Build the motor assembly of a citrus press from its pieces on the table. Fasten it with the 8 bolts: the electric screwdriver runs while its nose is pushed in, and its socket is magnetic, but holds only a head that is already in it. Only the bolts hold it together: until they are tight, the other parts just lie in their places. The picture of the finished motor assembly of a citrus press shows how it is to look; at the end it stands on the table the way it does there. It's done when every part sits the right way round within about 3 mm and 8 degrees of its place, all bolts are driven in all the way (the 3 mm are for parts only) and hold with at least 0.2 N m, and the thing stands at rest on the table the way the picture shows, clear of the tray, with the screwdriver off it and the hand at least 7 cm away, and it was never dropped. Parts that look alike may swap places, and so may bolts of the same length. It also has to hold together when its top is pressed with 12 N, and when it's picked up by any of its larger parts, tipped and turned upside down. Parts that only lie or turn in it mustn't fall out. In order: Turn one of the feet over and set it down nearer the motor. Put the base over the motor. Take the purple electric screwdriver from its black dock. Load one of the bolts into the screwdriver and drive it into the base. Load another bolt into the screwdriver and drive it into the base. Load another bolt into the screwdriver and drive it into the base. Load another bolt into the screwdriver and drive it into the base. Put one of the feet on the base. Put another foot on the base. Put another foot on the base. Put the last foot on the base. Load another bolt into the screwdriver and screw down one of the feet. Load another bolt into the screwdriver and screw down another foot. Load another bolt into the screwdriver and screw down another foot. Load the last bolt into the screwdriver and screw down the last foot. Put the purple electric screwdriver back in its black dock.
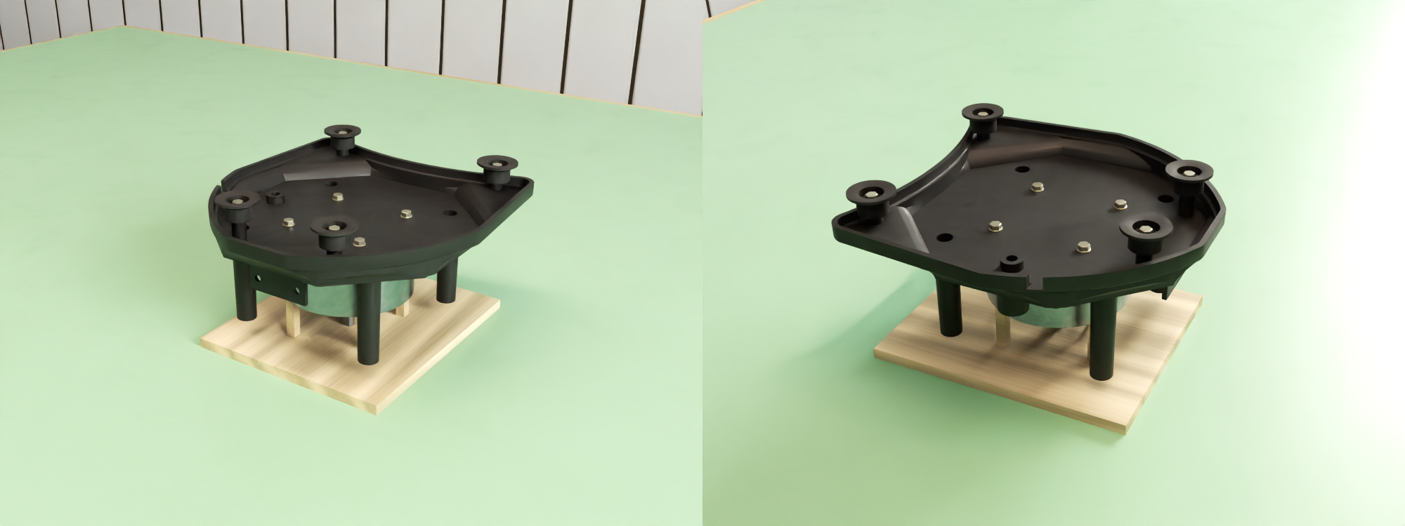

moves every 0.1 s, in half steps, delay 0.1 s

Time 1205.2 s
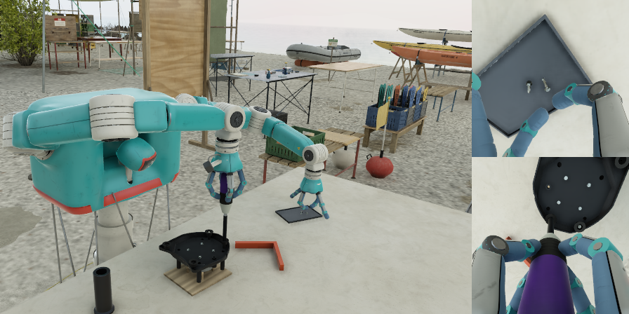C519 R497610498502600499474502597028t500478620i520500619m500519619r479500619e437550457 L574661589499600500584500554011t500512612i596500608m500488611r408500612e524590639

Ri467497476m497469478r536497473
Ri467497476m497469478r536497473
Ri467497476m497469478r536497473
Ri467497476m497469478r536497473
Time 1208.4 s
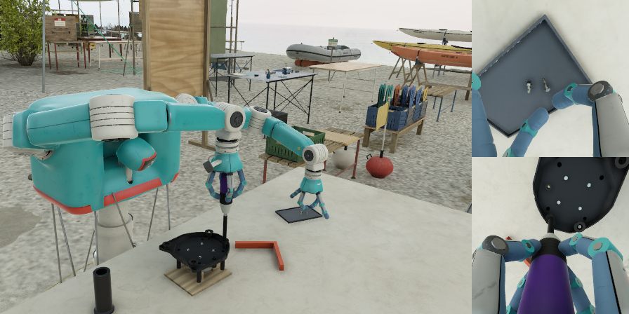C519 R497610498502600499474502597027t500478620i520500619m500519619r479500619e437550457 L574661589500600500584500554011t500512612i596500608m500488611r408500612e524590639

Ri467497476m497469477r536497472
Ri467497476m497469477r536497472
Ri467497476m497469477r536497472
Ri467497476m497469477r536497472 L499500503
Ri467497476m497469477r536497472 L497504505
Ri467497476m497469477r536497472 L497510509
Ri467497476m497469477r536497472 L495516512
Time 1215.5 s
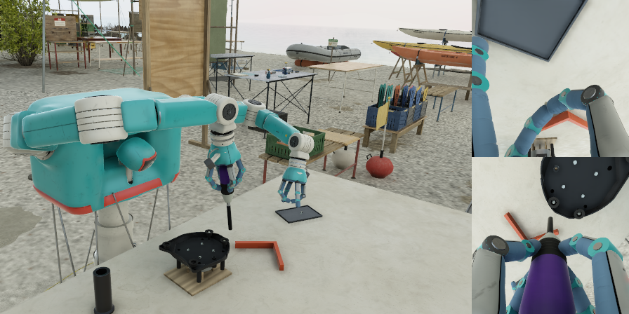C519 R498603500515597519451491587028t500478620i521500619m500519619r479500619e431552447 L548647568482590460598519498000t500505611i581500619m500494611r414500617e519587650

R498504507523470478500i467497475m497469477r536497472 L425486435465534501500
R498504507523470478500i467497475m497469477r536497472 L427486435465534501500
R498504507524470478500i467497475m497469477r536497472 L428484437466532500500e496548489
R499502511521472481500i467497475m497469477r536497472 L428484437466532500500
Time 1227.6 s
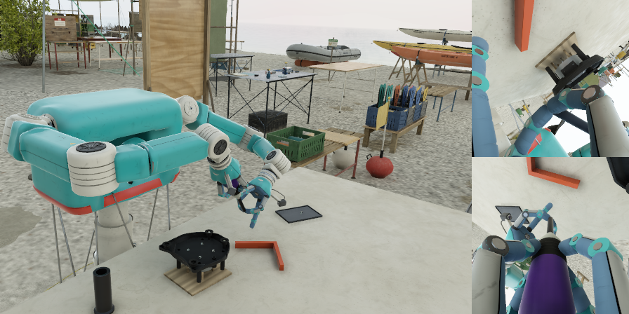C519 R502611516528579555414495552028t500478620i520500619m500519619r479500620e430572442 L512640536449557435579500438000t500505611i581500619m500494611r413500616e517610640

R499484490503500503500i466497474m498469477r535497474
R500472481504500507500i466497474m498469477r535497474
R501462477505502509500i466497474m498469477r535497474 Lm500505497
R502462480504504507500i466497474m498469477r535497474 Lt500497498
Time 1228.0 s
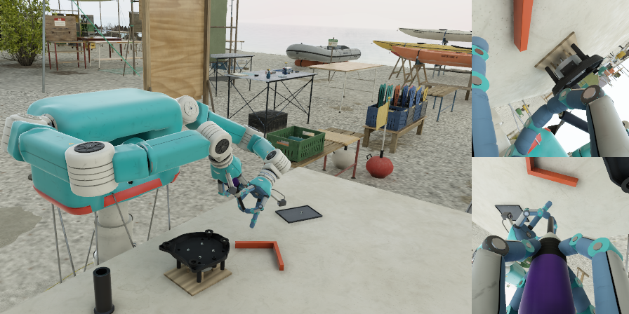C519 R503607512525578557415489552028t500478620i520500619m500519619r479500620e430572441 L512640536449557435579500438000t500504610i581500619m500495610r413500616e517610639

R500472487501504504500i466497474m498469477r535497474
R498484494i466497474m498469477r535497474
Ri466497474m498469477r535497474
Ri466497474m498469477r535497474
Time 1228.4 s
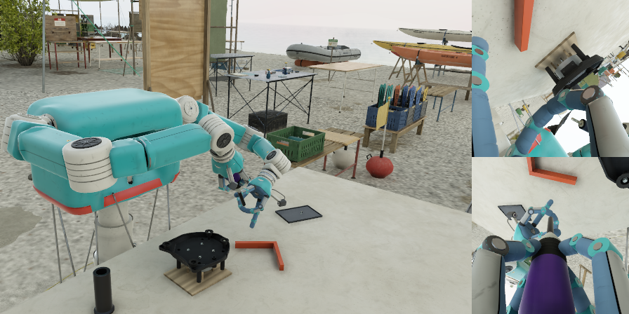C519 R503604511525578557416487553028t500478620i520500619m500519619r479500620e429570441 L512640536449557435579500438000t500504610i581500619m500495610r413500616e517610639

Ri466497474m498469477r535497474
Ri466497474m498469477r535497474
Ri466497474m498469477r535497474
Ri466497474m498469477r535497474
Ri466497474m498469477r535497474
Ri466497474m498469477r535497474
Ri466497474m498469477r535497474
Ri466497474m498469477r535497474
Ri466497474m498469477r535497474
Ri466497474m498469477r535497474
Ri466497474m498469477r535497474
Ri466497474m498469477r535497474
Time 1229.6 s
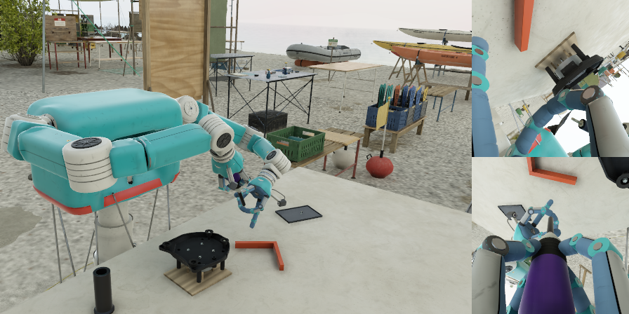C519 R503604511525578557416487553028t500478620i520500619m500519619r479500620e429570441 L512640536449557435579500438000t500504610i581500619m500495610r413500616e517610639

Ri466497474m498469477r535497474
Ri466497474m498469477r535497474
Ri466497474m498469477r535497474
Ri466497474m498469477r535497474
Ri466497474m498469477r535497474
Ri466497474m498469477r535497474
Ri466497474m498469477r535497474
Ri466497474m498469477r535497474
Ri466497474m498469477r535497474
Ri466497474m498469477r535497474
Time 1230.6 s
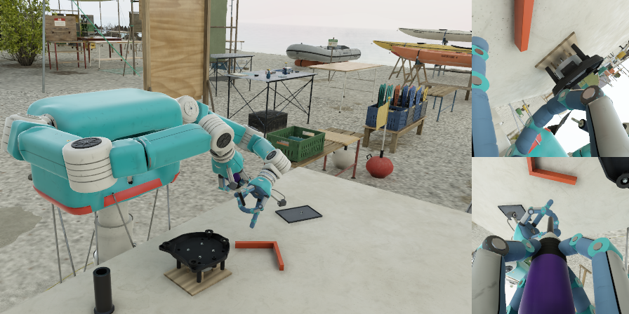C519 R503604511525578557416487553028t500478620i520500619m500519619r479500620e429570441 L512640536449557435579500438000t500504610i581500619m500495610r413500616e517610639

Ri466497474m498469477r535497474
Ri466497474m498469477r535497474
Ri466497474m498469477r535497474
Ri466497474m498469477r535497474
Ri466497474m498469477r535497474
Ri466497474m498469477r535497474
Ri466497474m498469477r535497474
Ri466497474m498469477r535497474
Ri466497474m498469477r535497474
Ri466497474m498469477r535497474
Ri466497474m498469477r535497474
Ri466497474m498469477r535497474
Ri466497474m498469477r535497474
Ri466497474m498469477r535497474
Ri466497473m498469477r535497474
Ri466497473m498469477r535497474
Ri466497474m498469477r535497474
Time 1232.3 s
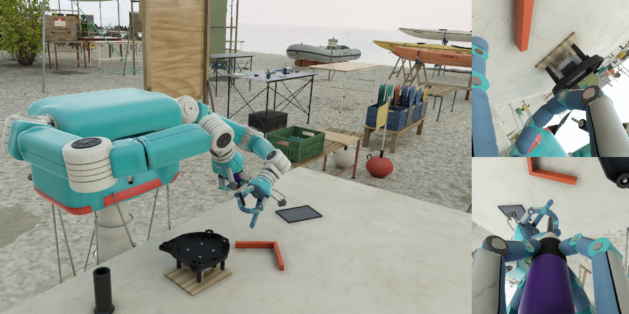C519 R503604511525578557416487553028t500478620i520500619m500519619r479500620e429570441 L512640536449557435579500438000t500504610i581500619m500495610r413500616e517610639

Ri466497474m498469477r535497474
Ri466497474m498469477r535497474
Ri466497474m498469477r535497474
Ri466497474m498469477r535497474
Ri466497474m498469477r535497474
Ri466497474m498469477r535497474
Ri466497474m498469477r535497474
Ri466497473m498469476r535497474
Ri466497473m498469476r535497474
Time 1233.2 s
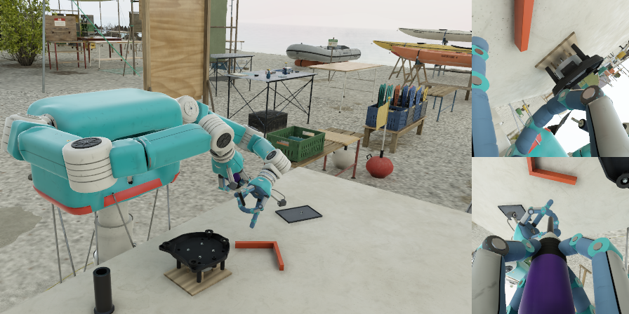C519 R503604511525578557416487553028t500478620i520500619m500519619r479500620e429570441 L512640536449557435579500438000t500504610i581500619m500495610r413500616e517610639

Ri466497474m498469477r535497474
Ri466497474m498469477r535497474
Ri466497473m498469477r535497474
Ri466497473m498469477r535497474
Ri466497473m498469477r535497474
Ri466497474m498469477r535497474
Ri466497474m498469477r535497474
Ri466497473m498469477r535497474
Ri466497473m498469477r535497474
Ri466497473m498469477r535497474
Ri466497473m498469477r535497474
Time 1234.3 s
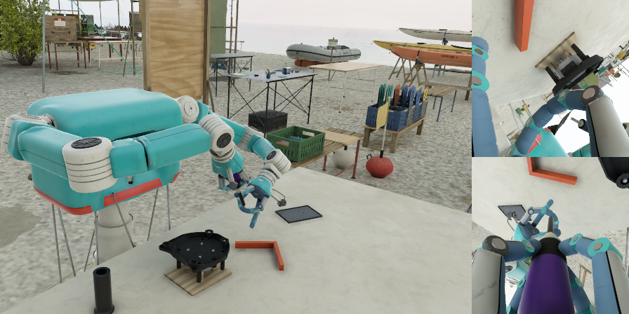C519 R503604511525578557416487553028t500478620i520500619m500519619r479500620e429570441 L512640536449557435579500438000t500504610i581500619m500495610r413500616e517610639

Ri466497473m498469477r535497474
Ri466497473m498469477r535497474
Ri466497473m498469477r535497474
Ri466497473m498469477r535497474
Ri466497473m498469477r535497474
Ri466497473m498469477r535497474
Ri466497473m498469477r535497474
Ri466497473m498469477r535497474
Ri466497473m498469477r535497474
Ri466497473m498469477r535497474
Ri466497473m498469477r535497474
Ri466497473m498469477r535497474
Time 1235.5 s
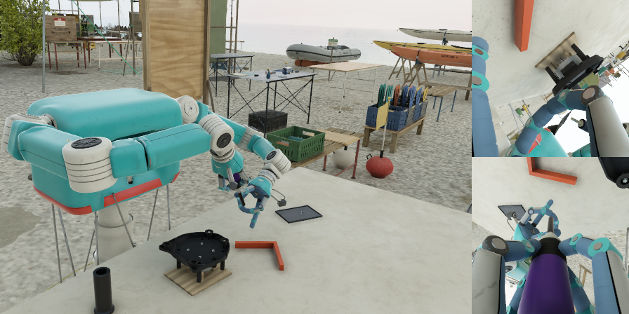C519 R503604511525578557416487553028t500478620i520500619m500519619r479500620e429570441 L512640536449557435579500438000t500504610i581500619m500495610r413500616e517610639

Ri466497473m498469477r535497474
Ri466497473m498469477r535497474
Ri466497473m498469477r535497474
Ri466497473m498469477r535497474
Ri466497473m498469477r535497474
Ri466497473m498469477r535497474
Ri466497473m498469477r535497474
Ri466497473m498469477r535497474
Ri466497473m498469477r535497474
Ri466497473m498469477r535497474
Ri466497473m498469477r535497474
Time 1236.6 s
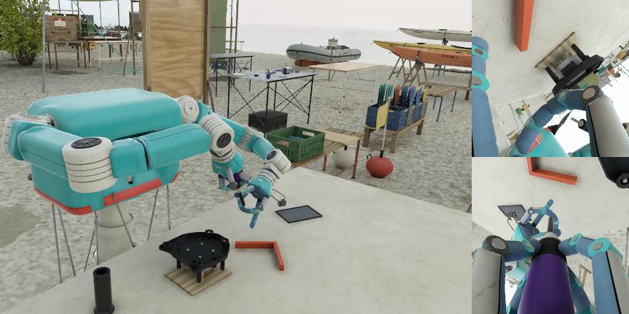C519 R503604511525578557416487553028t500478620i520500619m500519619r479500620e429570441 L512640536449557435579500438000t500504610i581500619m500495610r413500616e517610639

Ri466497473m498469477r535497474
Ri466497473m498469477r535497474
Ri466497473m498469477r535497474
Ri466497473m498469477r535497474
Ri466497473m498469477r535497474
Ri466497473m498469477r535497474
Ri466497473m498469477r535497474
Ri466497473m498469477r535497474
Ri466497473m498469477r535496474
Ri466497473m498469477r535496474
Ri466497473m498469477r535496474
Ri466497473m498469477r535496474
Ri466497473m498469477r535496474
Ri466497473m498469477r535496474
Ri466497473m498469477r535496474
Ri466497473m498469477r535496474
Ri466497473m498469477r535496474
Ri466497473m498469477r535496474
Ri466497473m498469477r535496474
Ri466497473m498469477r535496474
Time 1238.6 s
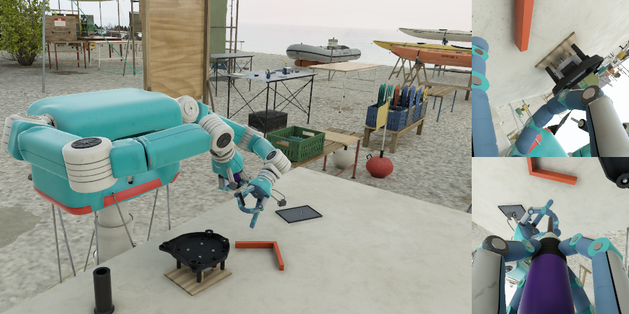C519 R503604511525578557416487553028t500478620i520500619m500519619r479500620e429570441 L512640536449557435579500438000t500504610i581500619m500495610r413500616e517610639

Ri466497473m498469477r535496474
Ri466497473m498469477r535496474
Ri466497473m498469477r535496474
Ri466497473m498469477r535496474
Ri466497473m498469477r535496474
Ri466497473m498469477r535496474
Ri466497473m498469477r535496474
Ri466497473m498469477r535496474
Ri466497473m498469477r535496474
Ri466497473m498469477r535496474
Ri466497473m498469477r535496474
Ri466496473m498469477r535496474
Ri466496473m498469477r535496474
Ri466496473m498469477r535496474
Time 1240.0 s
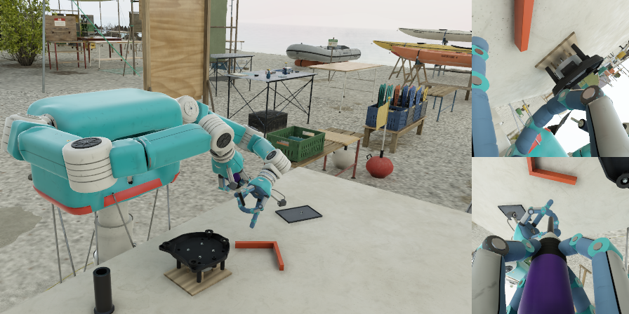C519 R503604511525578557416487553028t500478620i520500619m500519619r479500620e429570441 L512640536449557435579500438000t500504610i581500619m500495610r413500616e517610639

Ri466496473m498469477r535496474
Ri466496473m498469477r535496474
Ri466496473m498469477r535496474
Ri466496473m498469477r535496474
Ri466496473m498469477r535496474
Ri466496473m498469477r535496474
Ri466496473m498469477r535496474
Ri466496473m499469477r535496474
Ri466496473m499469477r535496474
Ri466496473m499469477r535496474
Ri466496473m499469477r535496474
Ri466496473m499469477r535496474
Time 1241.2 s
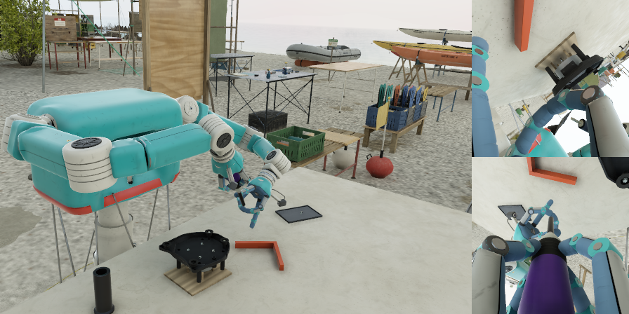C519 R503604511525578557416487553028t500478620i520500619m500519619r479500620e429570441 L512640536449557435579500438000t500504610i581500619m500495610r413500616e517610639

Ri466496473m499469477r535496474
Ri466496473m499469477r535496474
Ri466496473m499469477r535496474
Ri466496473m499469477r535496474
Ri466496473m499469477r535496474
Ri466496473m499469477r535496474
Ri466496473m499469477r535496474
Ri466496473m499469477r535496474
Ri466496473m499469477r535496474
Ri466496473m499469477r535496474
Ri466496473m499469477r535496474
Ri466496473m499469477r535496474
Ri466496473m499469477r535496474
Ri466496473m499469477r535496474
Ri466496473m499469477r535496474
Ri466496473m499469477r535496474
Ri466496473m499469477r535496474
Ri466496473m499469477r535496474
Ri466496473m499469477r535496474
Ri466496473m499469477r535496474
Ri466496473m499469477r535496474
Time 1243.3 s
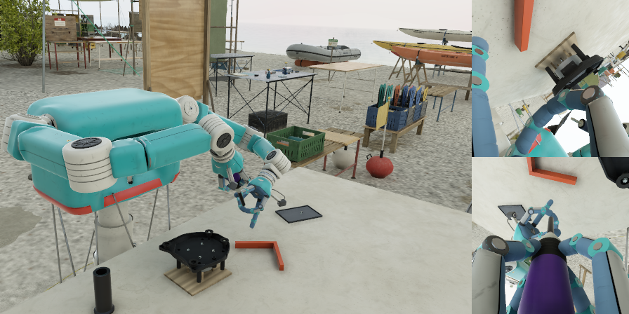C519 R503604511525578557416487553028t500478620i520500619m500519619r479500620e429570441 L512640536449557435579500438000t500504610i581500619m500495610r413500616e517610639

Ri466496473m499469477r535496474
Ri466496473m499469477r535496474
Ri466496473m499469477r535496474
Ri466496473m499469477r535496474
Ri466496473m499469477r535496474
Ri466496473m499469477r535496474
Ri466496473m499469477r535496474
Ri466496473m499469477r535496474
Ri466496473m499469477r535496474
Ri466496473m499469477r535496474
Ri466496473m499469477r535496474
Ri466496473m499469477r535496474
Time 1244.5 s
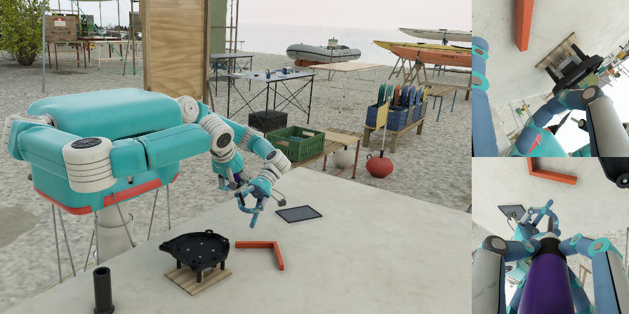C519 R503604511525578557416487553028t500478620i520500619m500519619r479500620e429570441 L512640536449557435579500438000t500504610i581500619m500495610r413500616e517610639

Ri466496473m499469477r535496474
Ri466496473m499469477r535496474
Ri466496473m499469477r535496474
Ri466496473m499469477r535496474
Ri466496473m499469477r535496474
Ri466496473m499469478r535496474
R491492492497506503500i466496473m499469478r535496474 L504490507t500499499i502500499m500503498r497500498
R485490479492512509500i466496473m499469477r535496474 L514484517499502498500t500501500i508500495m500500499
R472484458484522516500i466496473m499469477r535496474 L530486535497516484500t500504501i511500493m500497501r492500493
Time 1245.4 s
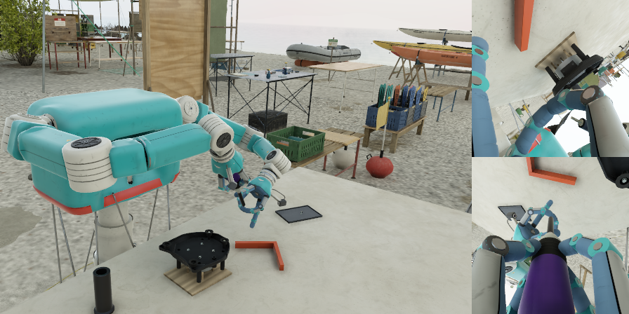C519 R502604509525580555418487556028t500478620i520500619m500519619r479500620e428568440 L513640537449557435579500438000t500504610i582500619m500495610r413500616e517609640

R459482437476534522500i466496473m499469477r535496474 L546492553491536465500t500504501i511500492m500496501
R451480423469542527500i466496473m499469478r535496474 L555500560486552450500i508500493r494500495
R447480416465544530500i466496473m499469478r535496474 L555508560484558442500
R445480417466544532500i466496473m499469478r535496474 L556512558483560440500r495500496
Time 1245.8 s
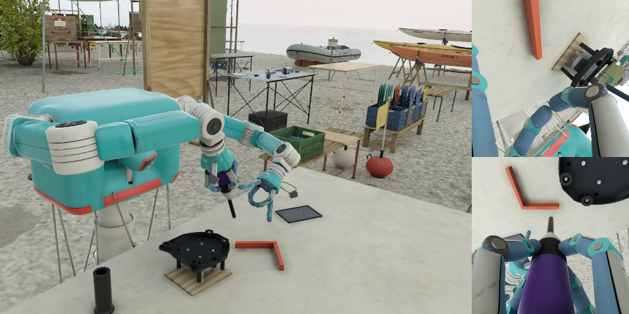C519 R493601495522592533438487577028t500478620i520500619m500519619r479500620e421554436 L523640548449567445555476420003t500508611i593500611m500492611r408500612e518604642

R446480421466544532500i466496473m499469477r535496474 L553512557485562438500t500502500i502500498m500498500
R452486427469540529500i466496473m499469477r535496474 L553512557485562440500t500504500i502500498m500496500
R459492435474534525500i466496473m499469478r535496474 L552512559486564442500i502500498
R469502449482522516500i466496473m499469478r535496474 L555512560488568447500i502500498
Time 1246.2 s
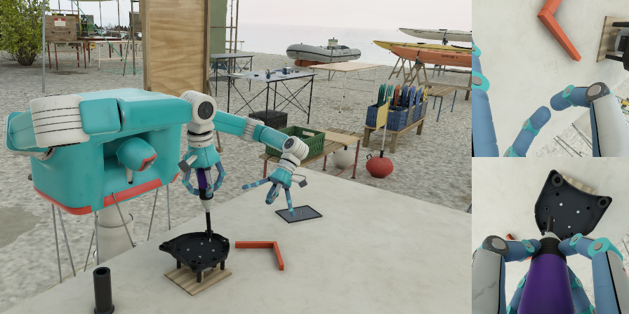C519 R482599477507600505466497594028t500478620i520500619m500519619r479500620e417545436 L536644560461581457499453412008t500511611i592500613m500490611r404500609e518600645

R479514467492510509500i466496474m499469478r535496474 L556510558494574454500i502500498
R488516481497504503500i466496474m499469478r535496474 L557512555498578459500
R493512490i466496474m499469478r535496474 L557516555500580460500
R495504497i466496474m499469478r535496474 L556516558503578461500i504500497
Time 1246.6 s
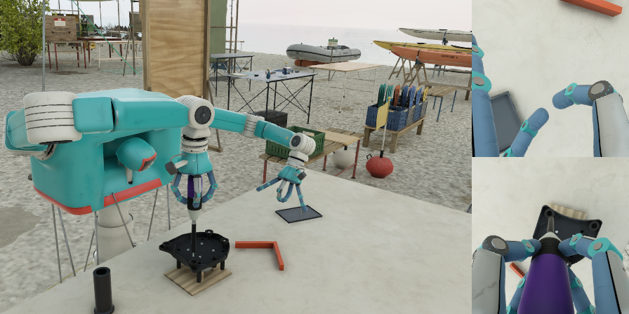C519 R479603470501600499474501597028t500478620i520500619m500519619r479500620e415546434 L548647573470591472439459432011t500512611i590500614m500488611r404500609e519597645

Ri466496474m499469478r535496474 L554512559503578461500
Ri466496474m499469478r535496474 L553514557503580463500
Ri466496474m499469478r535496474 L550520553504580465500i503500497
Ri466496474m499469478r535496474 L545532549507580469500i503500497
